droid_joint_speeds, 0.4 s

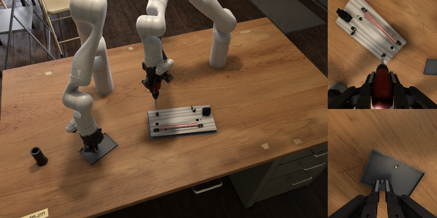R joints 2 36 25 116 -27 33 -87, 441 -441 51, 0 0 -100, -76 65 0, 11. L joints 95 45 64 82 -39 78 -60, 315 -122 204, 3 2 -100, 50 -86 0, 32. Camera 1155 -357 1109, -60 20 -77, 31 95 0

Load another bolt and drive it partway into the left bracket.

[0.00, 0.04, 0.00, 0.01, -0.05, -0.04, -0.05, 0.87, 0.00, 0.05, 0.02, 0.06, -0.07, -0.06, 0.07, 1.00]
